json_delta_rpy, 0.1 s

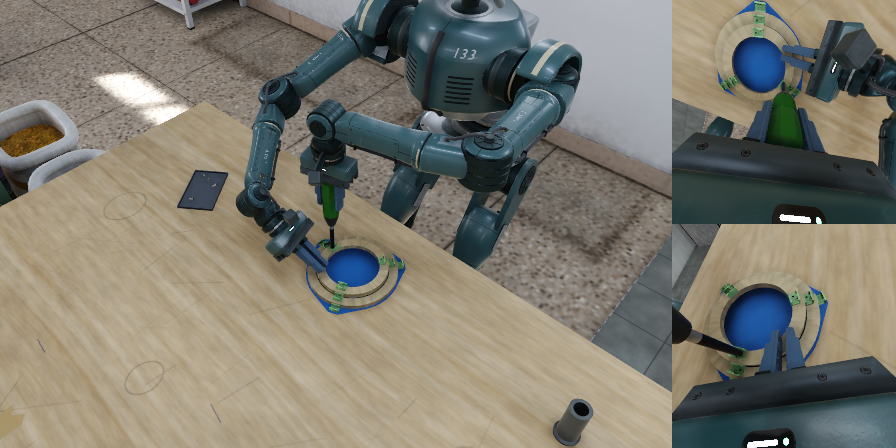R 512 6 800, -21 74 -64, 96 28 0, 7. L 450 -15 941, 1 0 -100, 26 -97 1, 33. Base. Camera 1042 619 1759, -48 -51 -72, -70 71 -3

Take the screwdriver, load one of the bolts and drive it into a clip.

{"right": {"grip": 0.08}, "left": {"position": {"x": -0.3, "y": -0.5, "z": -2.0}, "grip": 0.00}}
